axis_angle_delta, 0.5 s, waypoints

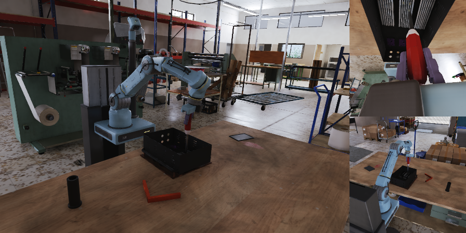R 664 11 245, -20 -5 -98, 25 -97 0, 27. Base. Camera 1338 -778 559, -67 69 -28, 70 71 4

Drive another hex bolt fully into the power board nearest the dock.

position: -0.2 0.0 -0.7; gripper: 0.0
base: 0.0 0.0 0.0
